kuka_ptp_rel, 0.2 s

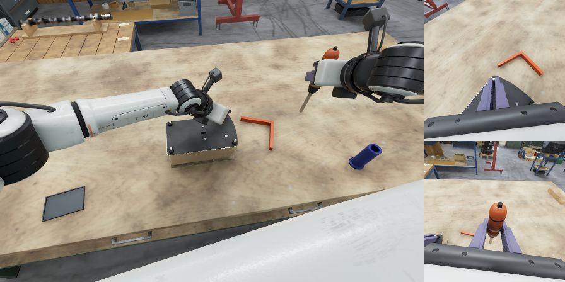R joints 84 88 -90 137 -147 72 81, 483 -415 1038, 74 -29 -61, -37 -93 0, 32. L joints 77 -2 -103 65 -113 37 -152, 568 -184 866, 37 -51 -77, -79 -62 3, 6. Torso joints 399. Base. Head -16 55. Camera 140 -20 1358, 56 -16 -82, -28 -96 0

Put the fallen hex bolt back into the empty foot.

R: GRIP(0.0)
L: PTP_REL {A1 -0.01, A2 -0.26, A3 0.01, A4 -0.21, A5 -0.01, A6 0.04, A7 0.06}
L: GRIP(0.0)
